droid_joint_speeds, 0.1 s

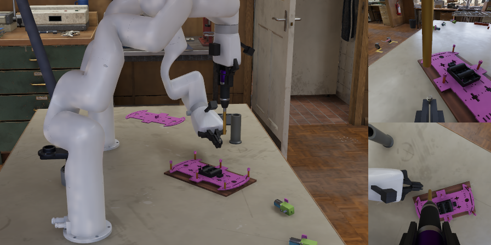R joints 42 27 5 69 -2 85 21, 484 99 302, 0 0 -100, 44 -90 0, 31. L joints 13 19 -14 143 99 69 -158, 466 147 72, 26 -89 -37, -96 -28 2, 2. Camera 208 -1636 709, 8 95 -30, 100 -8 0

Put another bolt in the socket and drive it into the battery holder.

[0.00, 0.00, 0.00, 0.00, 0.00, 0.00, 0.00, 0.79, 0.08, 0.05, 0.09, -0.08, 0.14, -0.07, 0.02, 1.00]
